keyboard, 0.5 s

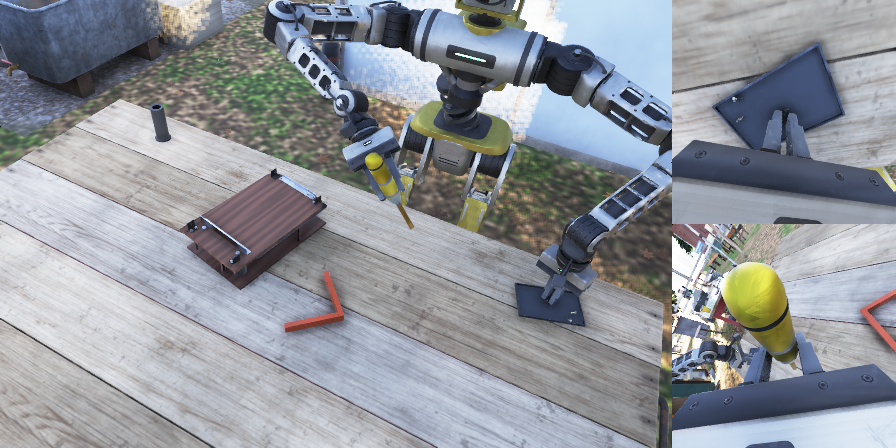R 151 665 786, 42 51 -75, -86 50 -15, 33. L 553 903 712, 0 100 0, -63 0 78, 8. Base. Camera 921, 4 70 71, 100 -6 0

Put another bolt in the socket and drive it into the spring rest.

R> x10 L> d1 f4 z3
